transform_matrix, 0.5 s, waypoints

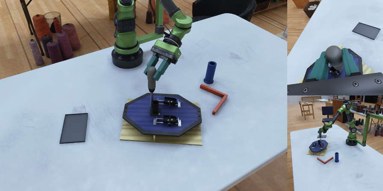R 420 -101 223, 29 -77 -56, -94 -33 -3, 34. Camera 1015 -469 768, -64 36 -68, 49 87 -1
matrix: 0.165 -0.943 0.289 0.420 -0.540 -0.332 -0.774 -0.101 0.826 -0.029 -0.563 0.223; gripper: 0.034

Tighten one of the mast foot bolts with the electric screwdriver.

matrix: 0.167 -0.942 0.290 0.420 -0.548 -0.333 -0.767 -0.101 0.819 -0.031 -0.572 0.219; gripper: 0.000
